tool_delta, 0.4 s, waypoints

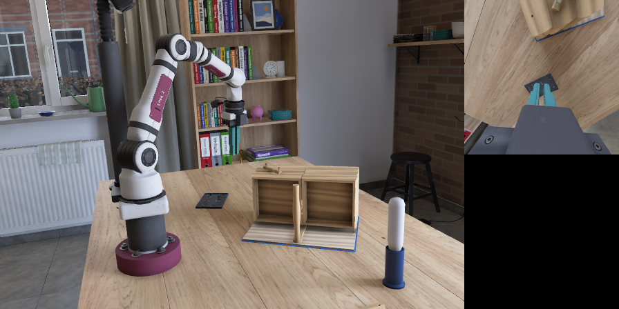R -12 316 1356, -6 99 10, -68 3 -74, 8. Camera 523, -1 23 97, 100 6 0

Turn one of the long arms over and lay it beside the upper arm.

R400512514499488482501
